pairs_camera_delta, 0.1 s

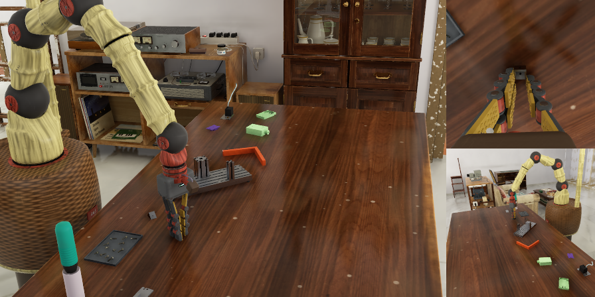R -120 227 1493, 4 92 39, 75 -29 59, 16. Base. Camera 809, -4 -92 -39

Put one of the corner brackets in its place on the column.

position x=+0 y=-2 z=-1 rotation rx=+0.0 ry=+0.0 rz=-0.1 grip=-9
